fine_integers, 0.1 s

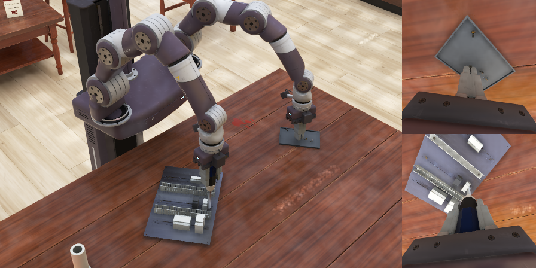R 441 -168 143, 0 0 -100, 26 97 0, 33. L 502 298 31, 9 -5 -100, 49 87 0, 2. Base. Camera 1071 -1062 1218, -46 62 -64, 80 60 1
44081,-16779,14268,4066,31108,-40,3252,50161,29841,3084,7755,29448,-331,182,0,0,0

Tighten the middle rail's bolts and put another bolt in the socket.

44075,-16703,13898,4073,31084,31,42,50206,29775,4551,7754,29463,-349,0,-1,-2,0
